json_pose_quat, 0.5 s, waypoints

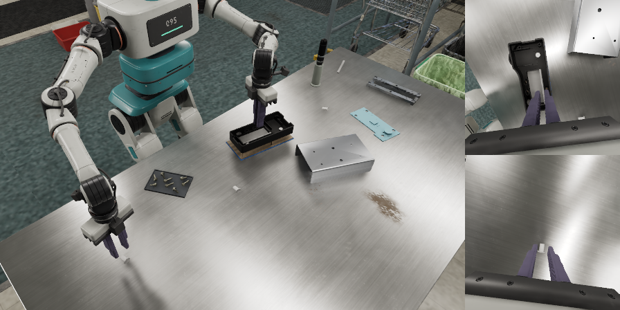R 515 -577 812, 0 0 -100, -10 100 0, 27. L 512 58 889, 0 0 -100, 95 -32 0, 11. Base. Camera 1119 -791 1745, -46 54 -70, 75 66 1
{"right": {"position": [0.515, -0.577, 0.812], "rotation": [0.001, -0.048, 0.999, 0.001], "gripper": 0.027}, "left": {"position": [0.512, 0.058, 0.889], "rotation": [0.003, -0.811, -0.585, 0.000], "gripper": 0.011}, "base": [0.000, 0.000, 0.000]}

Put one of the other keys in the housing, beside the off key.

{"right": {"position": [0.515, -0.579, 0.774]}}
